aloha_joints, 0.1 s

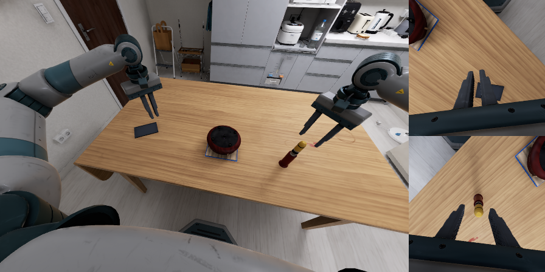R joints 83 58 -73 115 -89 102 -73, 535 -326 1028, 0 0 -100, 77 64 0, 56. L joints 79 58 -67 115 -90 105 -74, 536 332 1029, 0 0 -100, -76 65 0, 13. Torso joints 727. Base. Camera 130 15 1446, 61 13 -78, 20 -98 0
[1.371, 1.005, -1.169, 2.010, -1.576, 1.824, -1.288, 0.11, 1.449, 1.006, -1.278, 2.012, -1.552, 1.773, -1.268, 0.44, 0.727, 0.000, 0.000, 0.000]

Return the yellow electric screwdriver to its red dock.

done
